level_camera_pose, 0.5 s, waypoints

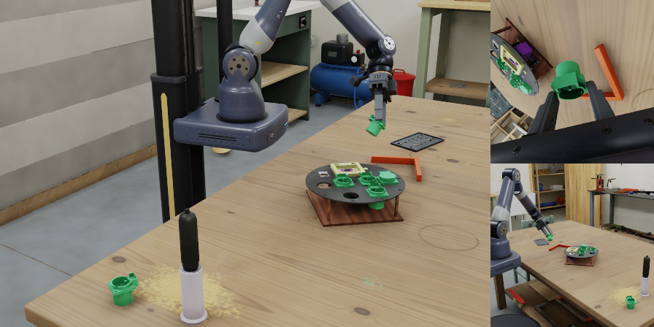R 371 524 1606, -9 78 -62, 36 61 71, 42. Base. Camera 652, -1 38 93, 100 2 0
R593631651491578438536561571042 B500500500

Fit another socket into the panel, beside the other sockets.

R586625624498581441578539550032
